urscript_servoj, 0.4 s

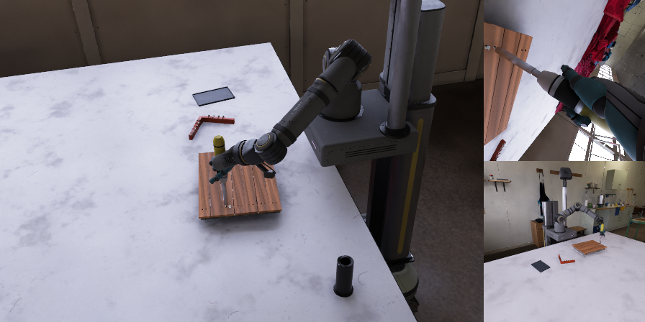R joints -81 56 -46 83 -33 58 31, 485 225 934, 11 -89 -45, 97 19 -13, 0, tips 56 80 65, 17 27 67, 4 22 54. Torso joints 529. Base. Camera 575 1418 1802, -10 -80 -59, -98 18 -6
servoj([-1.4184, 0.9747, -0.8068, 1.4477, -0.5727, 1.0143, 0.5475])
rq_move(255)
set_thumb([0.056, 0.080, 0.065])
set_index([0.017, 0.027, 0.067])
set_middle([0.004, 0.022, 0.054])
set_torso([0.529])
set_base([0.000, 0.000, 0.0000])

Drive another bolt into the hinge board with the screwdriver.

servoj([-1.4172, 0.9696, -0.8054, 1.4497, -0.5706, 1.0118, 0.5438])
set_thumb([0.054, 0.080, 0.067])
set_index([0.017, 0.026, 0.059])
set_middle([0.004, 0.027, 0.049])
